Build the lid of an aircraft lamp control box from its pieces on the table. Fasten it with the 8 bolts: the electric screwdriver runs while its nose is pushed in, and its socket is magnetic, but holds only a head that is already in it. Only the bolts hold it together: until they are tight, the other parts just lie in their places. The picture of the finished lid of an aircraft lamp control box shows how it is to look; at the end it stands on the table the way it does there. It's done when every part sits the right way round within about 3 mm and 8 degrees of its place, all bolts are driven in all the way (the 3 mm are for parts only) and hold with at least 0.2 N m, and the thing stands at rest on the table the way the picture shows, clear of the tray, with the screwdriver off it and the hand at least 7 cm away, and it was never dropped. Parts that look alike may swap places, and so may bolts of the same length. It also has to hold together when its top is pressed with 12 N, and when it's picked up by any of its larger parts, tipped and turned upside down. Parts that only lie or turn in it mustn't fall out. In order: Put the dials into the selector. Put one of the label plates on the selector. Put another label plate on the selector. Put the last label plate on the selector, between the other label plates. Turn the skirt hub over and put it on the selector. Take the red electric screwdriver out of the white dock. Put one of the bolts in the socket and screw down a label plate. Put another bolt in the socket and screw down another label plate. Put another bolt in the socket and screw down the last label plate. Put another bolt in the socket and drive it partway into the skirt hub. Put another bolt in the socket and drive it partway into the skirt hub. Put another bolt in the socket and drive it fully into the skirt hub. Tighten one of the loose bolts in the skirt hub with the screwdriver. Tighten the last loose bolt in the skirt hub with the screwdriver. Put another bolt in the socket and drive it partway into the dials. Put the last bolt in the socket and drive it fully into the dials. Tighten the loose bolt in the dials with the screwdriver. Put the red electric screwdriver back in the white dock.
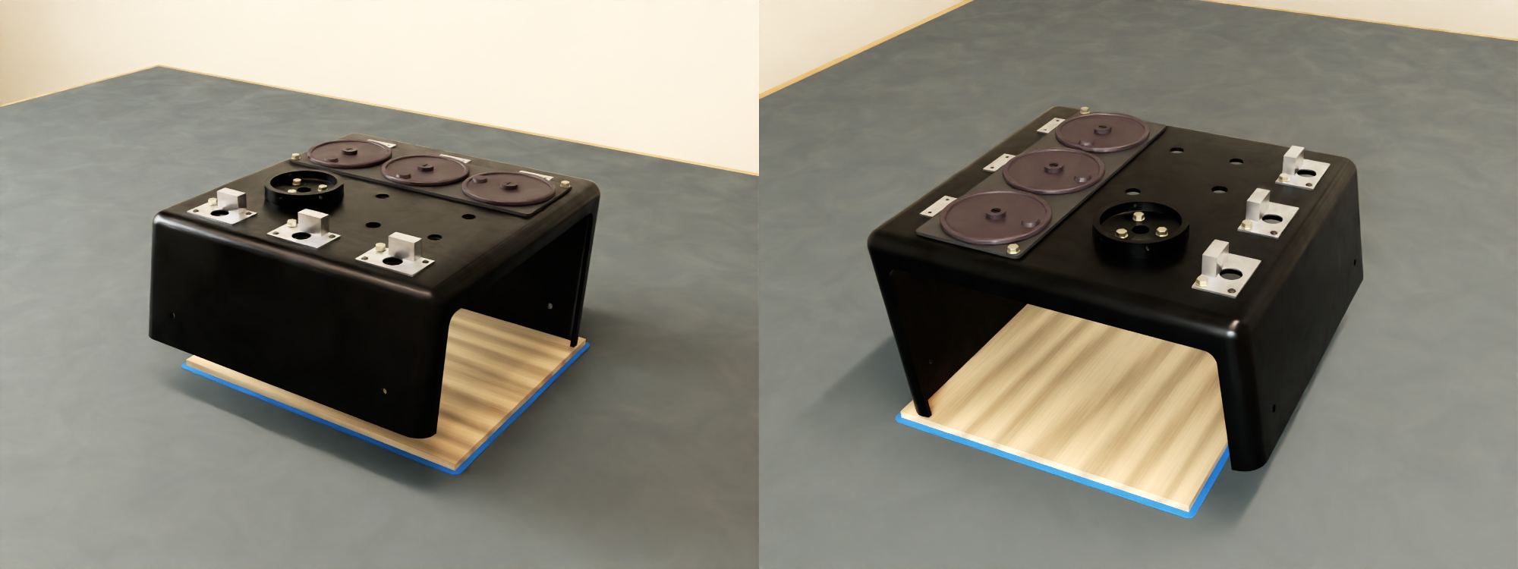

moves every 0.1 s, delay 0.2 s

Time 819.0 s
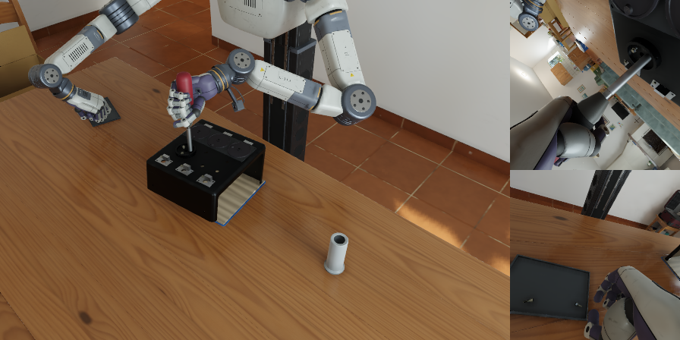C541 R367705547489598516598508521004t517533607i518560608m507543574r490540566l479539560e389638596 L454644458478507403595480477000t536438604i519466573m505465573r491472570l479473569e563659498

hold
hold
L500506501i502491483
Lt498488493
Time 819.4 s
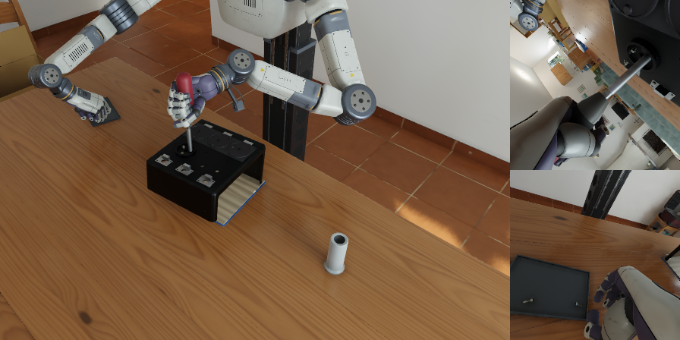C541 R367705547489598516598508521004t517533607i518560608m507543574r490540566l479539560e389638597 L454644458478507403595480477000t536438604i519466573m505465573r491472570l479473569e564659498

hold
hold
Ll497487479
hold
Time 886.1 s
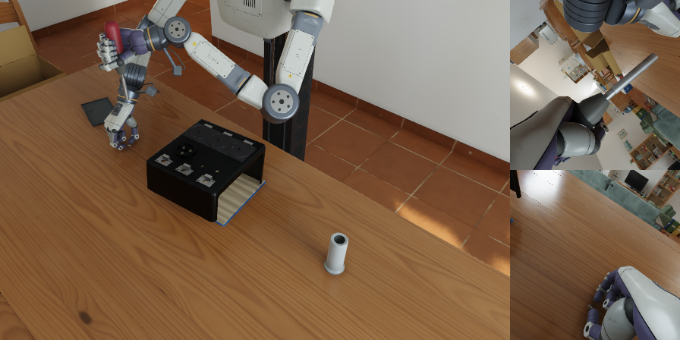C541 R399713520514598490437501423003t518533606i518560608m506543574r490540566l479539559e404667628 L398632505433508426572483433000t537435602i520465573m506467572r491472569l479472567e514659499

Re497498499
hold
Lr498485483
hold
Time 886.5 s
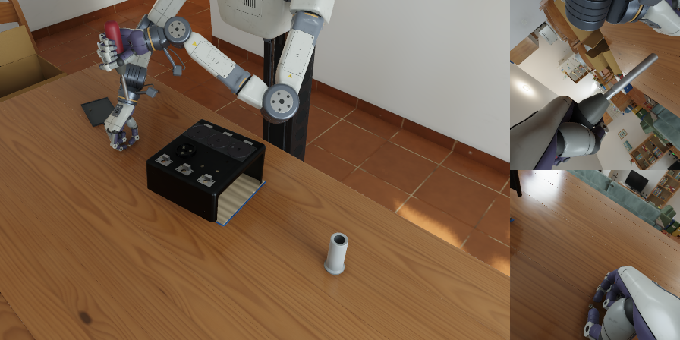C541 R399713520514598489437501422003t518534606i518560608m506543574r490540566l479539559e404666628 L398632505433508426572483433000t537435602i520465573m506467572r492473568l479472567e514659499

Ri499500500
Li501493479
R500501500 Lr498484485
R500502500
R500503501
Rt499500501
Li502493479
R500504500
hold
Ri499499500 Lr498484485
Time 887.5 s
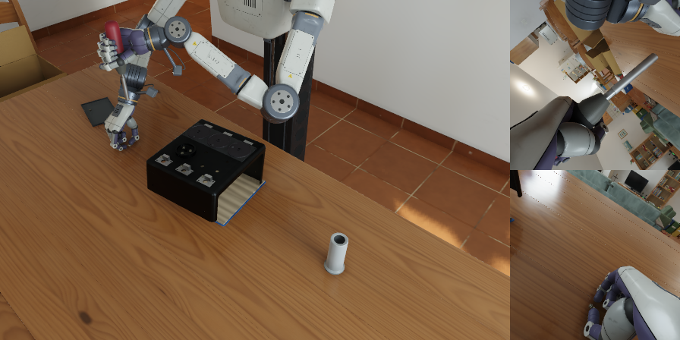C541 R399713520514598489437500422003t518534606i518560608m506543574r490540566l479539559e403666628 L398632505433508426572483433000t537435602i519465573m506467572r492473568l479472567e514659499

Ll498488479
R500503501t500502501i500496501
Rt500504501i500495501
Ri501495500
Ri501495500 Lr498484486
R500504501t500502500i501495500
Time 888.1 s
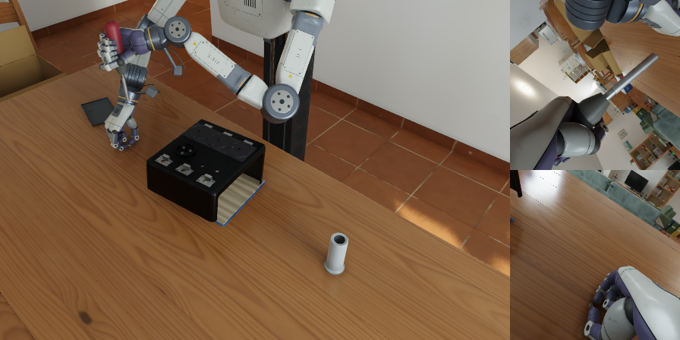C541 R399713520514598489437500422000t518536606i518557608m506543574r490540566l479539559e403666628 L398632505433508426572483433000t537435602i519465573m506467572r492472568l479472567e514659499

hold
Rt500502500 Ll499488478
Rt500499500i500499500
Rt500501499i500498499m500500498r500500498l500501498
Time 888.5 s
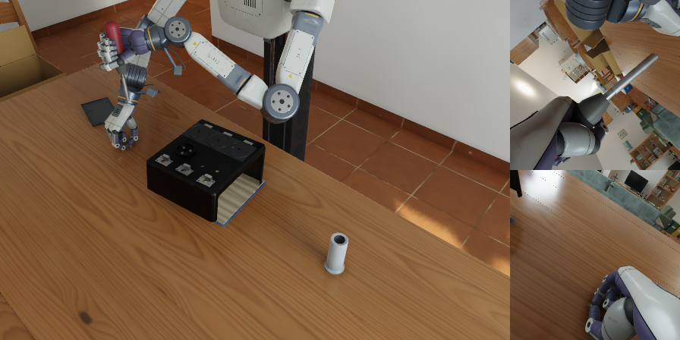C541 R399713520514598489437500422000t518539606i520552608m506543574r490540566l479539559e403666628 L398632505433508426572483433000t537435602i519465573m506467572r492472569l479472567e514659499

Rm500500497r500500497l500500497
Rt500502499i500497499m500500497
Rm500500497r500500497l500500498
Rm500500497r500500497l501501498
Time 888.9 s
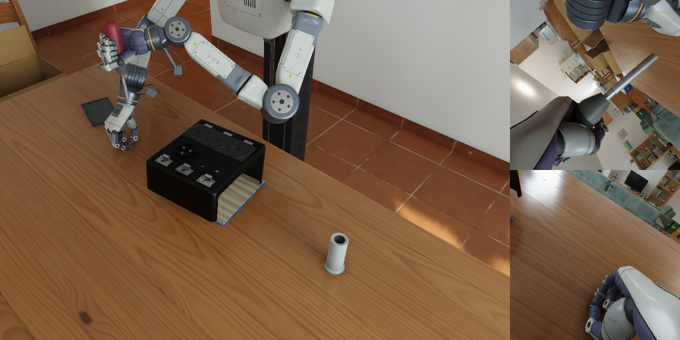C541 R399713520514598489437500422000t518538605i519552607m506543572r490540564l479539558e403666628 L398632505433508426572483433000t537435602i519465573m506467572r492472569l479472567e514659499

Rm500500497
Rr500501498l500501498e531522499 Lm499487485
Rm500501498
Rt500503499r500501498
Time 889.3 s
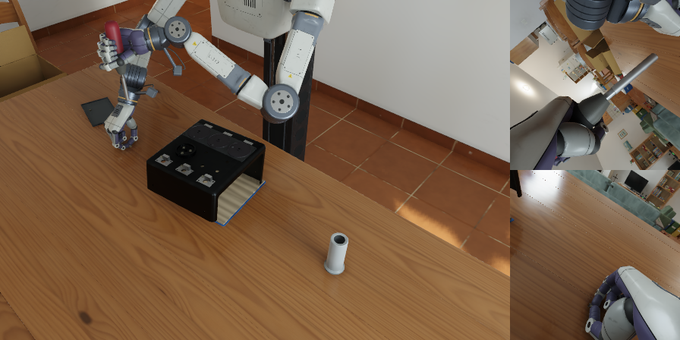C541 R399713520514598489437500422000t518538605i519551607m506543568r490540561l479540555e403666628 L398632505433508426572483433000t537435602i519465573m506467572r492472569l479472567e514659499

R500502501t501504498i501496498m500501498r500501498l500501498
R500500500m500500497r500501498
R500497500m500500497r500501498l500501498
R501492500t500505498m500501498r500501498
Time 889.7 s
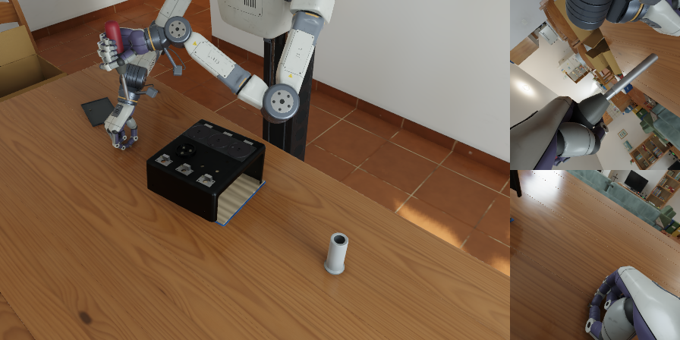C541 R399713520514598489437500422000t518538605i519551607m506544566r490541559l478541553e411672628 L398632505433508426572483433000t537435602i519465573m505467572r492472569l479472567e514659499

R500486500
R500483500
R500485500m500500499
R500489500
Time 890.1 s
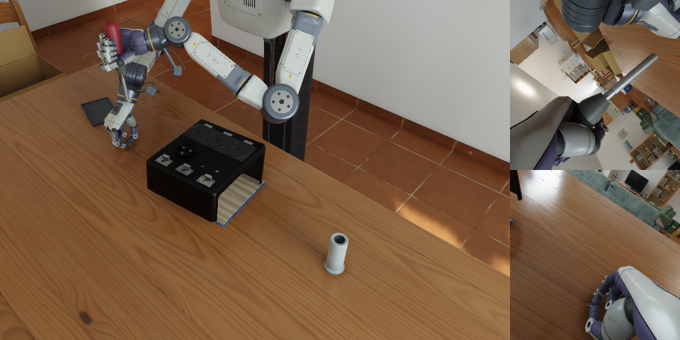C541 R399711520514598489437501422000t518538606i520551608m506545563r490543557l478542551e410671628 L398632505433508426572483433000t537435602i519465573m505467572r492472569l479472567e514659499

R500494500
R500497500 Lm500487485
hold
Ll499487478
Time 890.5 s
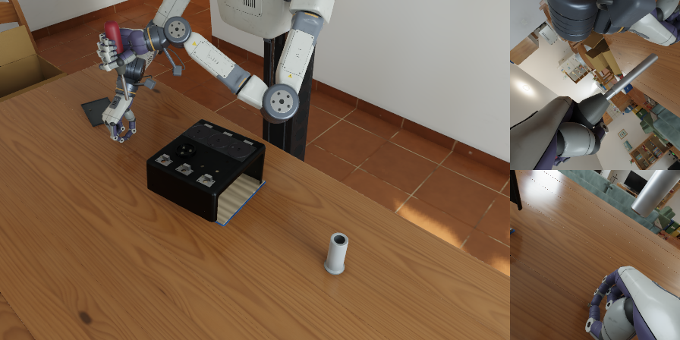C541 R399706520514598489437501422000t518539606i520551608m507545562r490543556l478542551e409670627 L398632505433508426572483433000t537435602i519465573m505467572r492472569l479472567e514659499

hold
hold
hold
hold
Lr497484486
hold
hold
hold
Lr498485485
hold
hold
hold
Lr499485484
Lm500487486
hold
hold
hold
hold
Ll498488479
Lr498485483
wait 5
Ll499487479
hold
hold
Lr498486483
hold
R501498501497501499500 L500496501
R501496501494503498500i501495497 L500493501i503493479
R502492502489505496500 L500495501
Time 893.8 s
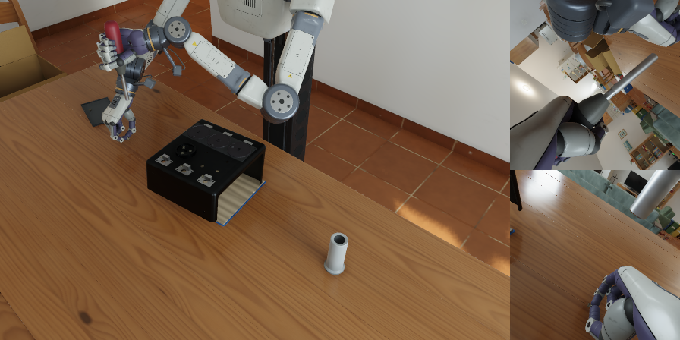C541 R399706520514598489437501422000t518539606i520551608m507545562r490543556l478542551e409670627 L398632505433508426572483433000t537435602i519465573m506467572r491472569l479472567e514659499

R503488502483508494500 L501501501
R503486502478510491500t501504498 L501504500i502493479r499486482
R504484502476510489500 L501503501
R504483502475509488500
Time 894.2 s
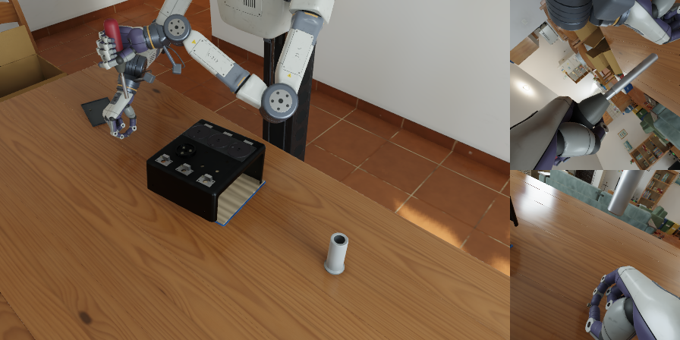C541 R400703520518595474432493427000t518538606i521551608m507545562r490543556l478542551e412673633 L398631505433508426572483433000t537435602i520465573m506467572r491472569l479472567e514658499

R504484502474507487500 L500500501
R504484502474505485500
R504484501475502484500
R504484500476499483500
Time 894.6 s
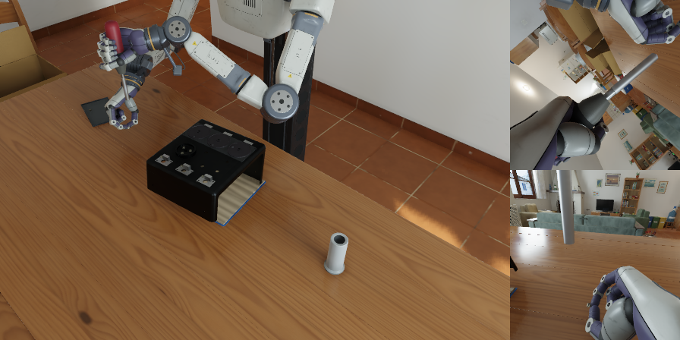C541 R402695519528576441421483441000t518538606i521551608m507545562r490543556l478542551e422677643 L398632505433508426572483433000t537435602i520465573m506467572r492472569l479472567e514659499

R504485499477496482500
R503485499479494480500 Lr498484484
R502484498480491479500 L500499500
R501484498482489480500e431452496 Lr498484485
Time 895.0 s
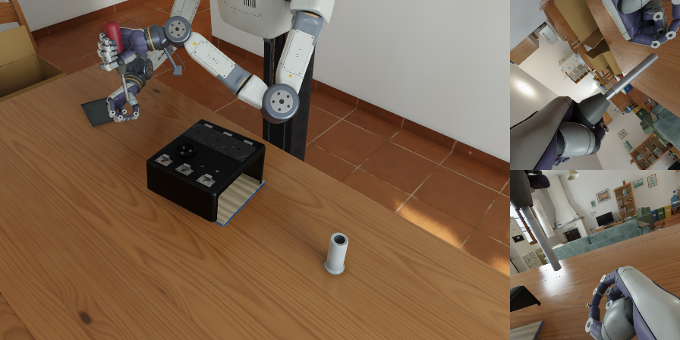C541 R405687518543544421417484446000t518538606i521551608m507545562r490543556l478542551e422675650 L398632505433508426572483433000t537435602i520465573m506467572r492473568l479472567e514659499

R499486499485489480500
R503486498487486481500
R504486497489486482500
R505487496491488486500
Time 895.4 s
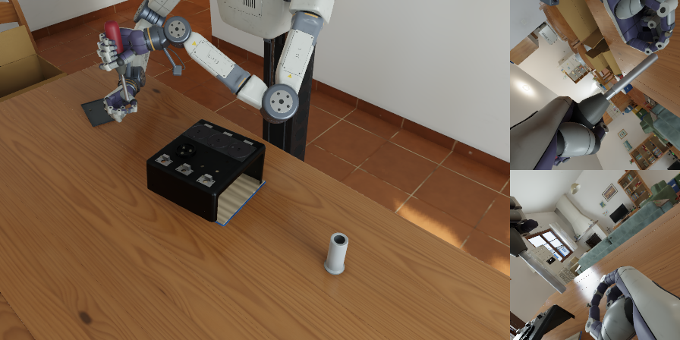C541 R406679517561508421421493439000t518538606i521551608m507545562r490543556l478542551e398659649 L398632505433508426572483433000t537435602i520465573m506467572r492473568l479472567e514659499

R506490495494491490500 Lr497484485
R506492495497495495500
R506494496499498498500
R505496497
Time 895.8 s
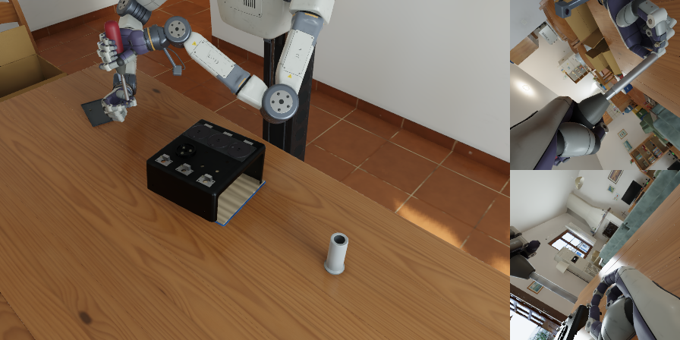C541 R408673516572485432431499427000t518538606i521550608m507545562r490543556l478542551e389651641 L398632505433508426572483433000t537435602i520465573m506467572r492473568l479472567e514659499

R503497498
R502498499 Lr498484486
Li501493479
Ll498488478
